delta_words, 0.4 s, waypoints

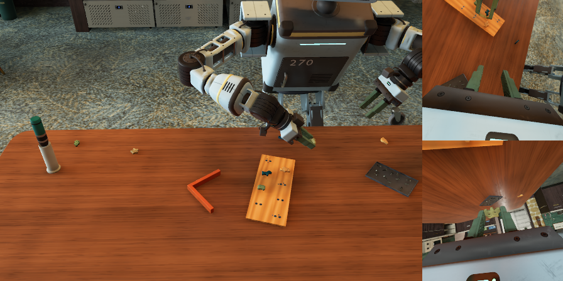R 324 752 933, 78 63 1, 3 -4 100, 34. L 518 680 1007, -58 82 -2, -12 -6 99, 40. Base. Camera 893, 0 63 78, 100 0 0

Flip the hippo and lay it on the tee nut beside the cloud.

R left 20 down 20 near 20 tipnear 15 ccw 15 tipleft 14 close 8 L right 4 up 2 away 2 tipaway 2 ccw 3 tipright 5
